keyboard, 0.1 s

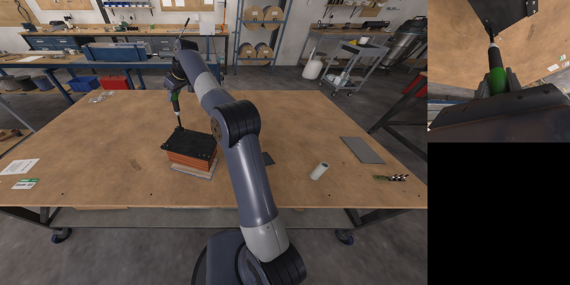R -189 323 612, -43 87 24, -50 -1 -87, 35. Base. Head 0 45. Camera 697, 0 71 70, 100 0 0

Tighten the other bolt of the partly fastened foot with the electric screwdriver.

> a1 r10 w1 x34
